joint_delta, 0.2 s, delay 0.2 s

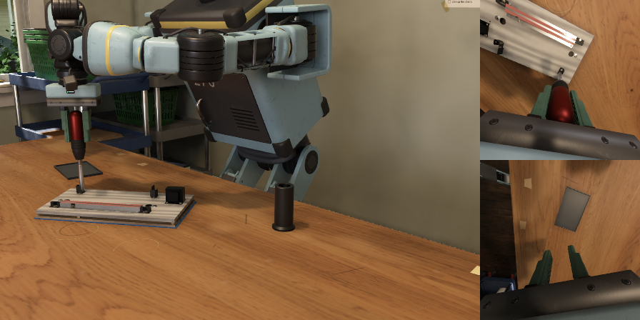R joints 108 66 -60 127 -81 109 -47, 390 -303 239, 0 0 -100, 94 34 0, 30. L joints 115 7 -84 76 -95 95 -67, 542 -9 153, 0 0 -100, 71 -71 0, 32. Torso joints 387. Base. Camera 1118 1070 409, -69 -67 -26, -69 72 0

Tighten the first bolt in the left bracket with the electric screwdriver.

R500500500499500500500500 L497500498500498497499490
